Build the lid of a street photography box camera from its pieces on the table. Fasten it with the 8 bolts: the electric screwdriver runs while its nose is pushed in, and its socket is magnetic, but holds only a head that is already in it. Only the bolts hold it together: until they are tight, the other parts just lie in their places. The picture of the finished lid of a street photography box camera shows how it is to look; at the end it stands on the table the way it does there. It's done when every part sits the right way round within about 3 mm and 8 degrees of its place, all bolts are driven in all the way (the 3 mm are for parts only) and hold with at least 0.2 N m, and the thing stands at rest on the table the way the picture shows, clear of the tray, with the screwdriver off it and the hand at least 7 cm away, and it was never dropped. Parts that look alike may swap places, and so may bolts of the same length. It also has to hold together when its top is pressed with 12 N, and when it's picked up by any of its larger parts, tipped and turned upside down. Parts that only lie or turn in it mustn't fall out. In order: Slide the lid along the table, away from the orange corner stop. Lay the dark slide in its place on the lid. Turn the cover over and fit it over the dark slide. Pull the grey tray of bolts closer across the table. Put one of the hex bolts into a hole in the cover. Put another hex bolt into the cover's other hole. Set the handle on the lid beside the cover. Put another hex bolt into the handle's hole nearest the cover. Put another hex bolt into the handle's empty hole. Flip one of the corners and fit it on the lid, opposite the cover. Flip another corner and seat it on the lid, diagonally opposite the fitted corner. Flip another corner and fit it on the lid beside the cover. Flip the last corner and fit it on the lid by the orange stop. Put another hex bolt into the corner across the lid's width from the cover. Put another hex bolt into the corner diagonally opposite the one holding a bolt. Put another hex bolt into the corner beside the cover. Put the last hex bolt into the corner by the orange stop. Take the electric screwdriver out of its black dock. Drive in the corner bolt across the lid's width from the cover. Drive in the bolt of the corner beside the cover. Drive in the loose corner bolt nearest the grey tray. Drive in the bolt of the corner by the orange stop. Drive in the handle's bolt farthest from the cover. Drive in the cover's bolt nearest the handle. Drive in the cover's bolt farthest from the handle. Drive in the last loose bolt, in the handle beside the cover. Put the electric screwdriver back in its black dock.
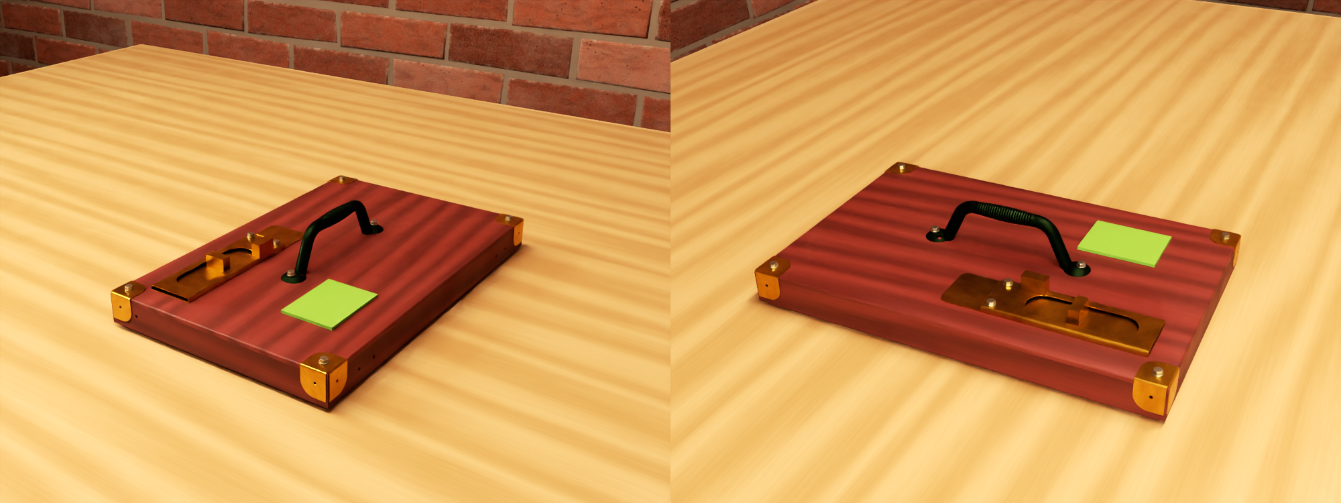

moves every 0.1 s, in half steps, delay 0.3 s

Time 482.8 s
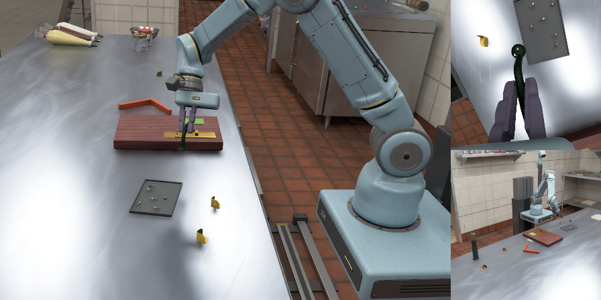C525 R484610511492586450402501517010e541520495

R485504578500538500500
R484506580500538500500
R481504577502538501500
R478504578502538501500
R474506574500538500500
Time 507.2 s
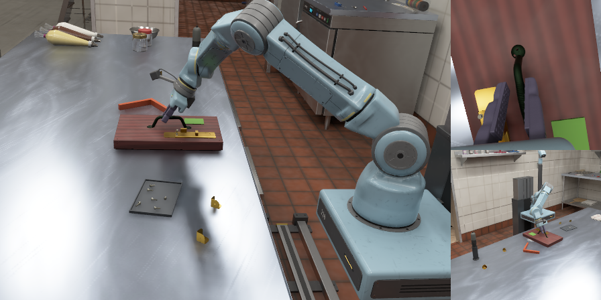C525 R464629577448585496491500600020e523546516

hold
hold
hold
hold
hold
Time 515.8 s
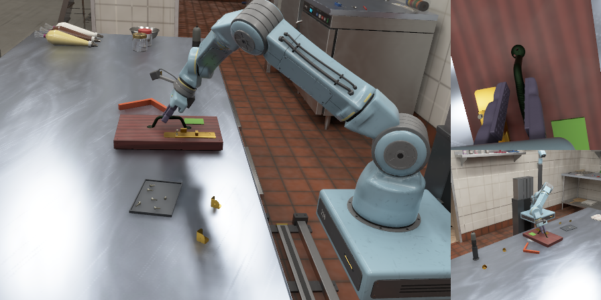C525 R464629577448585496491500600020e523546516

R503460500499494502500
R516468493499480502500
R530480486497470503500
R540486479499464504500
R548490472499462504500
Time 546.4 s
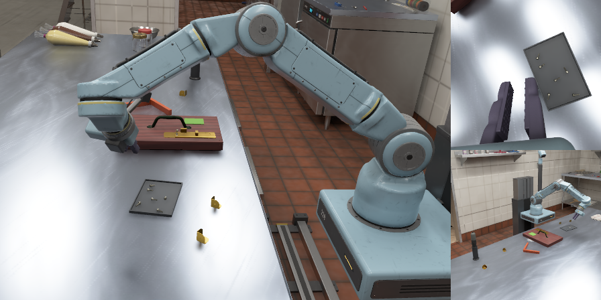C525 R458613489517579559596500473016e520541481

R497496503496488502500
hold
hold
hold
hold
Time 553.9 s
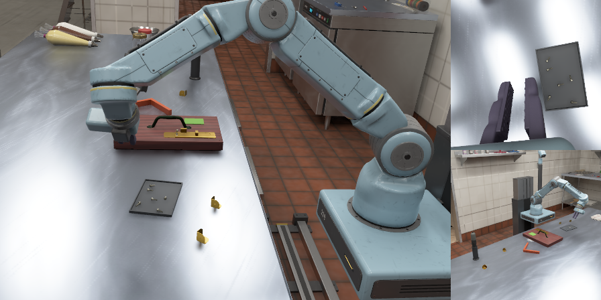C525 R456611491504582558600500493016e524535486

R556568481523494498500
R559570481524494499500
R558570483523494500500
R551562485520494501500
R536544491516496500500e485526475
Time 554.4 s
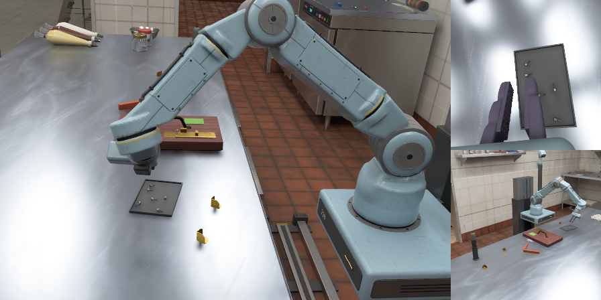C525 R468625487502570572600500498016e523537480

R522528495511496499500
R511512499506498499500
hold
R500500500
hold
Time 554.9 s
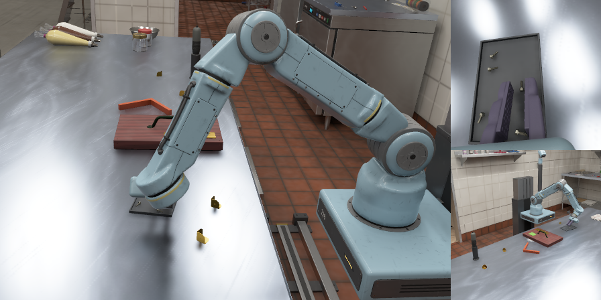C525 R479638484498558582600500502016e519543472

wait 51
R497500500500500500494
R494504501
R494508501
R494510501
R497510500
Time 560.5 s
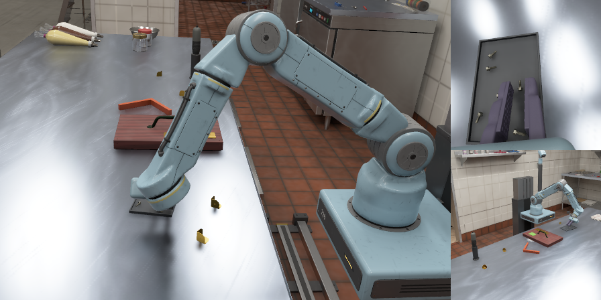C525 R479638484498558582600500502014e519543471

R500508500
R500506500
hold
hold
R500500500
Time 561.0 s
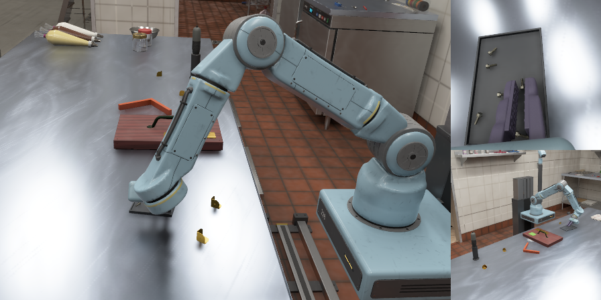C525 R478640484498558582600500502009e518545471

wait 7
R500502500
R500504500
R500504500
R500500500
hold
hold
hold
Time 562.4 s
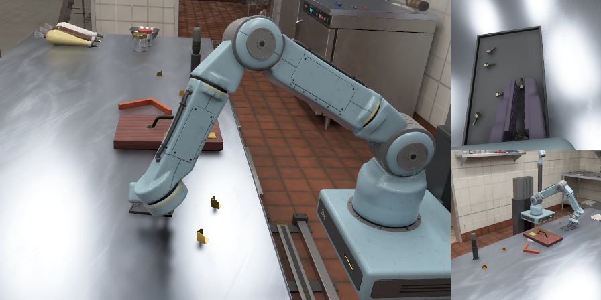C525 R478641484498558582600500502009e518546471

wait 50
R500500500500500500490
hold
hold
hold
hold
hold
hold
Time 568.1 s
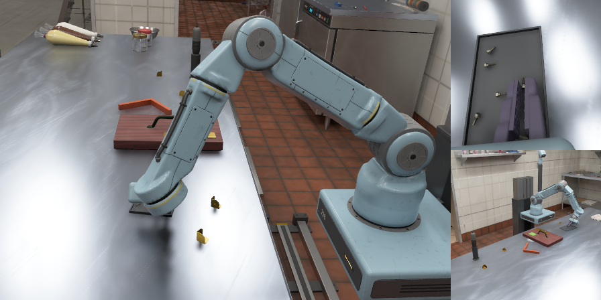C525 R478641484498558582600500502006e518546471

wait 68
R500498500
R499486502
R500470503500502500500
R502454507494506501500
R503446515487510500500
R502444535480516499500
R502450551474520500500
R504458562470520502500
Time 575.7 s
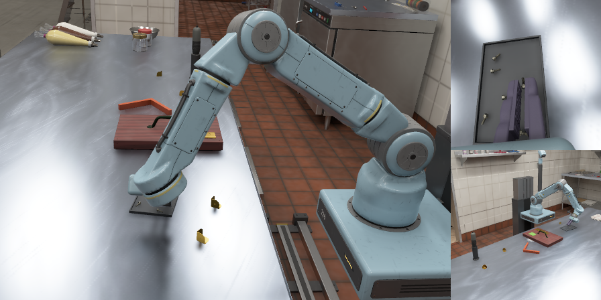C525 R478635485500559581600500500006e520541472

R507464568469522503500e534464585
R507470570471522504500
R505474573472522506500
R505476576472520506500
R505476579471522507500
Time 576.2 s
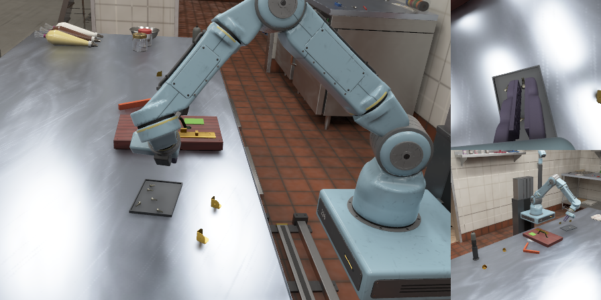C525 R479622499512577563598499483006e529529490

R507482578472522509500
R507486578472520509500e536498573
R504490578471520510500
R504494578473522511500
R503496579474522513500
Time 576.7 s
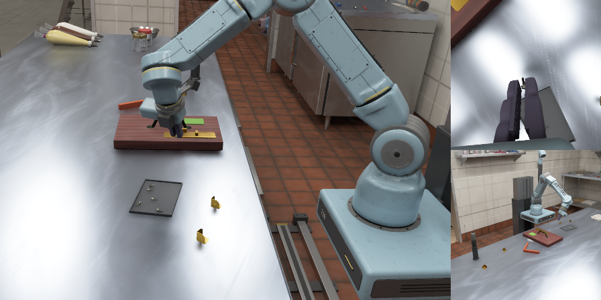C525 R481616520517591538593498463006e539524509

R502498577473520514500
R504500578475522515500
R505504576476522517500
R507508578476520517500
R508512579476520517500e539532573
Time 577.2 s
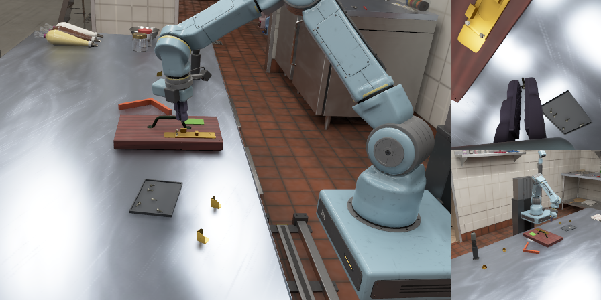C525 R482614541510599510584497446006e549526528

R506514575476522519500
R506518572478522521500
R505524566480520522500
R504532562480520522500
R504542549481520520500
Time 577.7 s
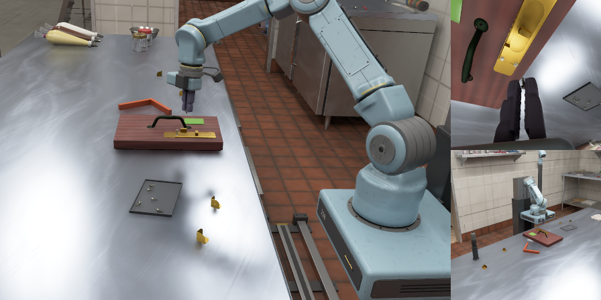C525 R483616562494599487572496431006e558534547

R502548532486516517500
R500544516492508509500
R501536506497504503500
R500520500
hold
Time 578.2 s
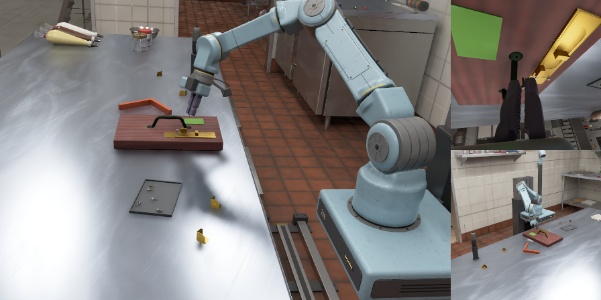C525 R484626577472592473560495420006e567545561

hold
hold
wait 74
R500504500
R502506501
R502506501
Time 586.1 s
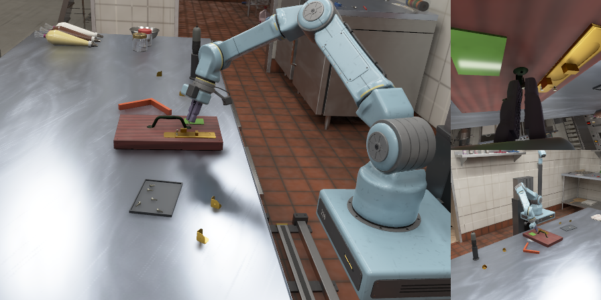C525 R485631578470591473558495419006e568548563

R502504501
R500504500
R500506500
R500506500
R500504500
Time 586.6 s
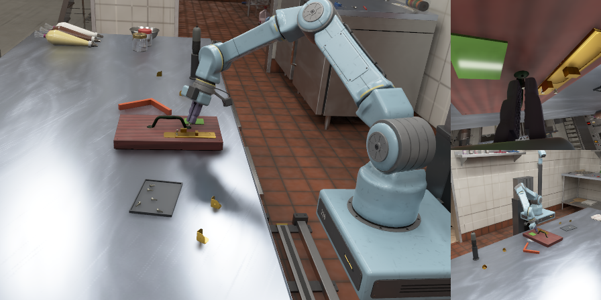C525 R485632578470591473558495419006e568549564

R500504500
R500504500
R500504500
R500504500
R500504500
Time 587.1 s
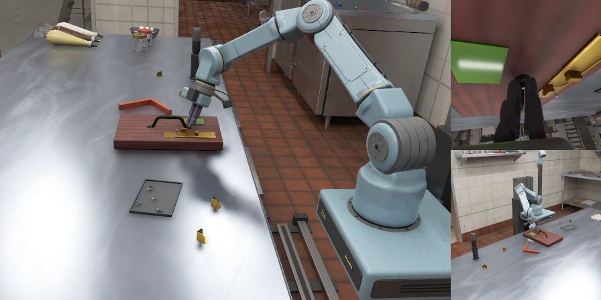C525 R485633578470591473558495419006e567550564

R500504500
R500504500
R500500500
hold
hold
hold
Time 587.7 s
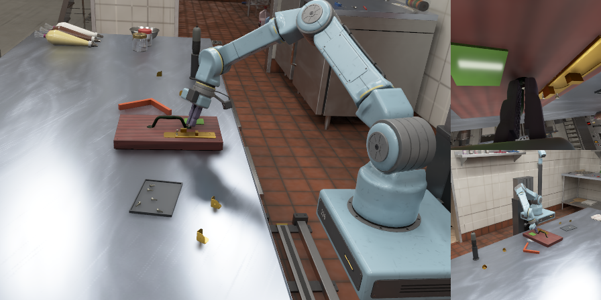C525 R485634578470591473558495419006e567550564

hold
hold
hold
hold
hold
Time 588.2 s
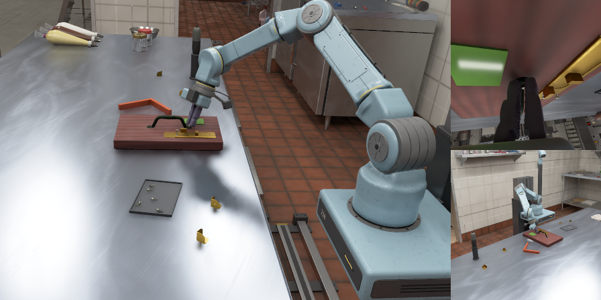C525 R485634578470591473558495419006e567550564

hold
hold
hold
hold
hold
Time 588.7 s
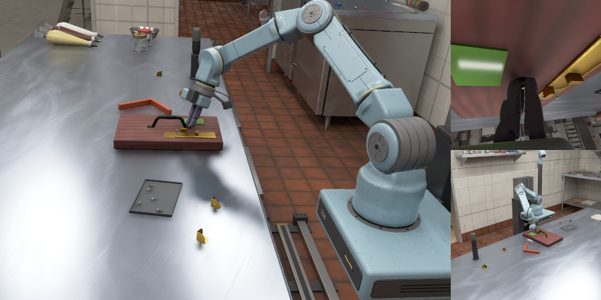C525 R485634578470591473558495419006e567550564

hold
hold
hold
hold
hold
hold
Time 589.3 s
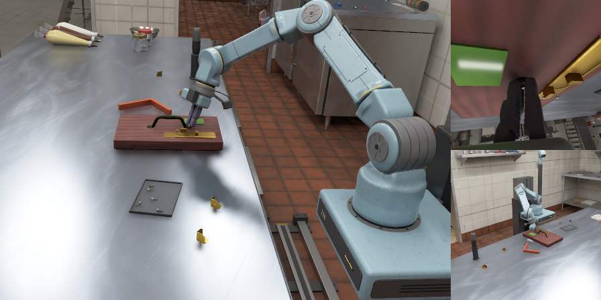C525 R485634578470591473558495419006e567550564

hold
hold
hold
hold
hold
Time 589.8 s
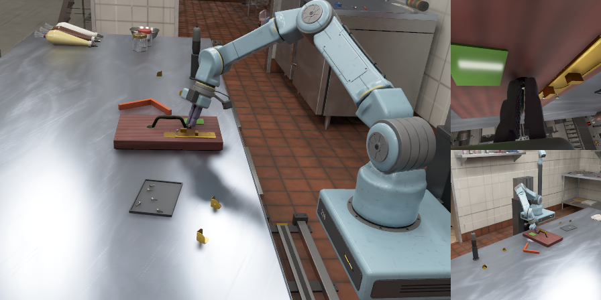C525 R485634578470591473558495419006e567550564

hold
hold
hold
hold
hold
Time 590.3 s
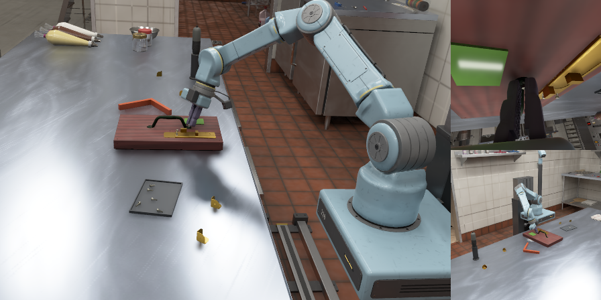C525 R485634578470591473558495419006e567550564

hold
hold
hold
hold
hold
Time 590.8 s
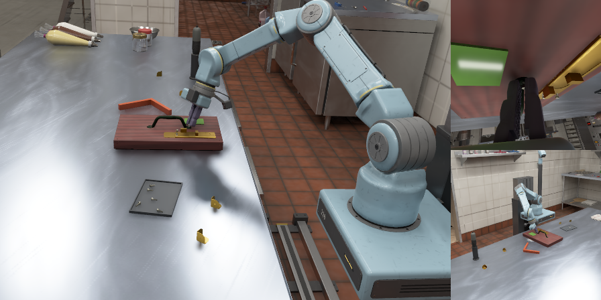C525 R485634578470591473558495419006e567550564

hold
hold
hold
hold
hold
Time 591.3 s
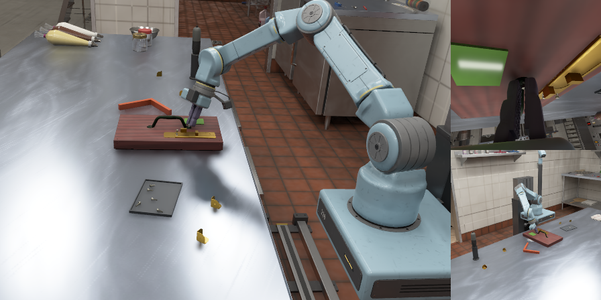C525 R485634578470591473558495419006e567550564

hold
hold
hold
hold
hold
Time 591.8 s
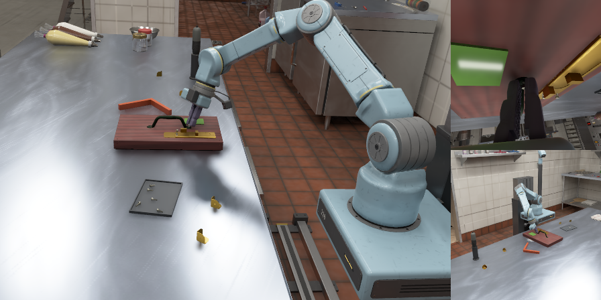C525 R485634578470591473558495419006e567550564

hold
hold
hold
hold
hold
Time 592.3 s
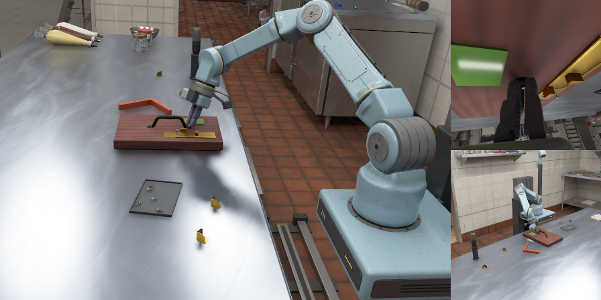C525 R485634578470591473558495419006e567550564

hold
hold
hold
hold
hold
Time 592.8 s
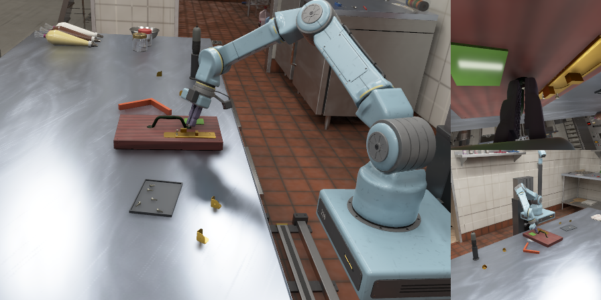C525 R485634578470591473558495419006e567550564

hold
hold
hold
hold
hold
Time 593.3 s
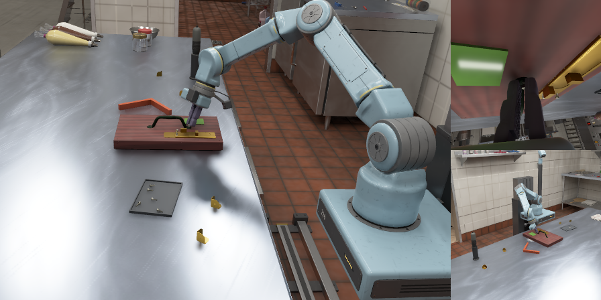C525 R485634578470591473558495419006e567550564

hold
hold
hold
hold
hold
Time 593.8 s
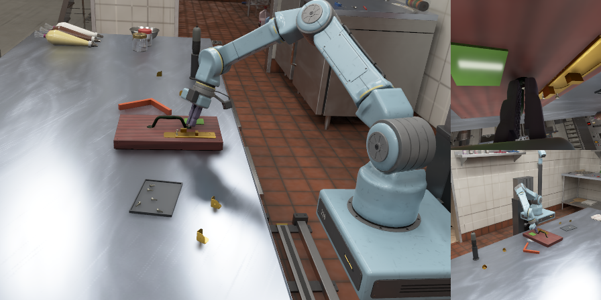C525 R485634578470591473558495419006e567550564

hold
hold
hold
hold
hold
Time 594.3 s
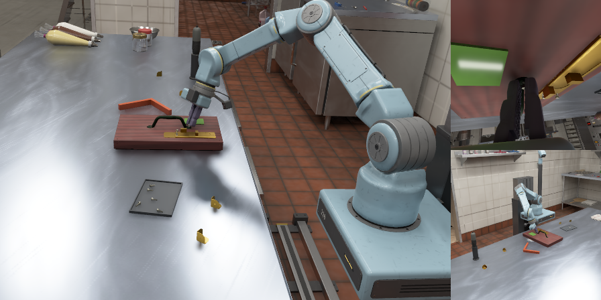C525 R485634578470591473558495419006e567550564

hold
hold
R500500500500500500514
R500500500500500500505
hold
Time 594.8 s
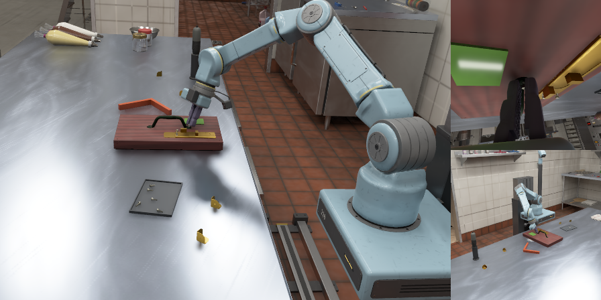C525 R485634578470591473558495419006e567550564

hold
hold
hold
hold
hold
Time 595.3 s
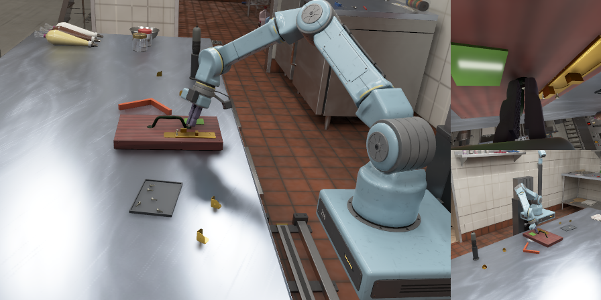C525 R485634578470591473558495419011e567550564

R503498497
R503496497
R501492498
R500490500
R503488500
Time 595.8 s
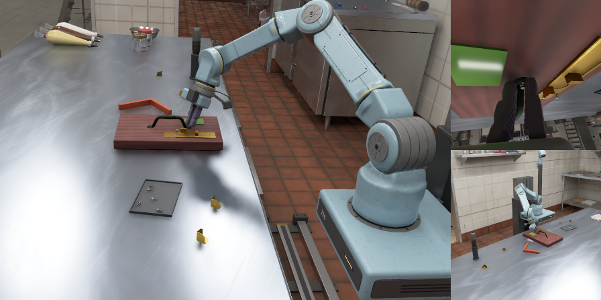C525 R485634577470591473558495419011e567550564

R503492500
hold
hold
hold
hold
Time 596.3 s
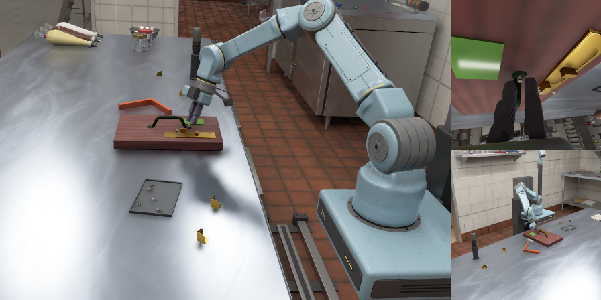C525 R486632577470591473558495419011e568548563

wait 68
R500486500
R500468500
R499450489506498492500
R496440473512498482504
R491444451517496475500
R486454437523496472500
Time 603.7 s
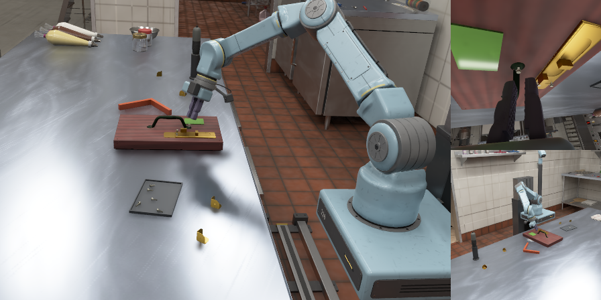C525 R486627577471592473558495419011e569546563

R482468424524496471500
R480476417524496471500
R480488414525496469500
R478494413525494469500
R479500411524494471500
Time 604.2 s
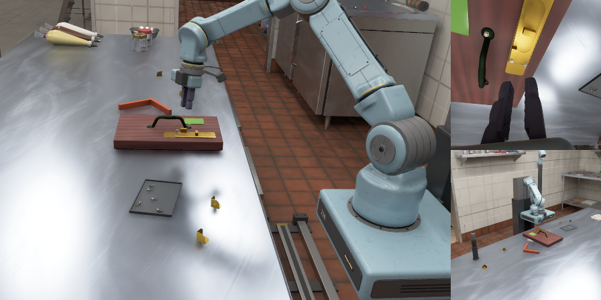C525 R482615561495599490560496420015e558532545

R482504411526494472500e442506429
R484508409526494472500
R481512410526496472500
R481514410526496472500
R481520410526494472500
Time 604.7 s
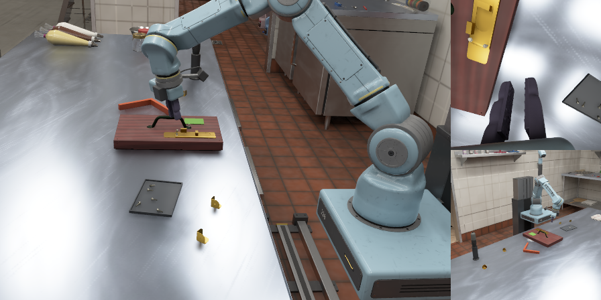C525 R477614537522597514563497422015e541530524

R481526415526494472500
R483532419526494472500
R485540423527494473500
R485546423527494473500
R488554436524494473500
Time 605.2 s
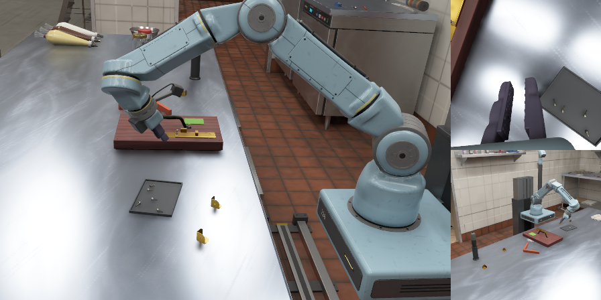C525 R472619513545581537566499424015e523539501

R491564451522496476500
R496560473514498486500
R499546492507498495500e485542493
R502524501
hold
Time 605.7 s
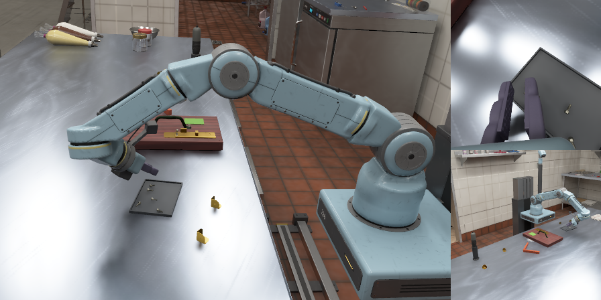C525 R468634496559559555569499427015e509562478

hold
hold
hold
hold
hold
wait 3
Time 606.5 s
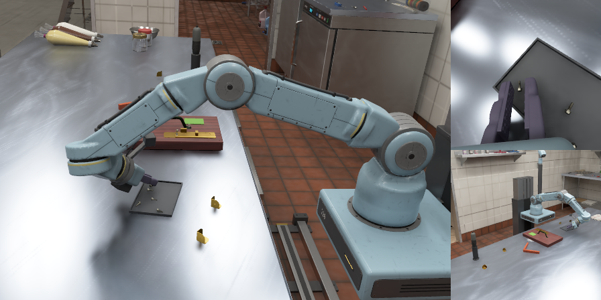C525 R468638496559557557569500428015e507567477

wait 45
R499500502500500500496
R497502503
R493506505
R493508505
R496508505
R497506503
R499506502
R500504500
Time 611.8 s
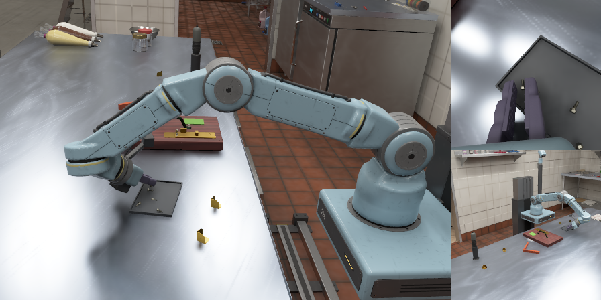C525 R467639497559557557569500428011e507569477

hold
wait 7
R500502500
hold
R500504500
R500504500
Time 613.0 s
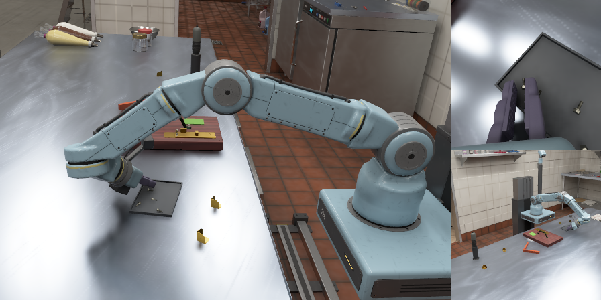C525 R467641497559557557569500428011e507570478

R500504500
R500504500
R500500500
hold
hold
hold
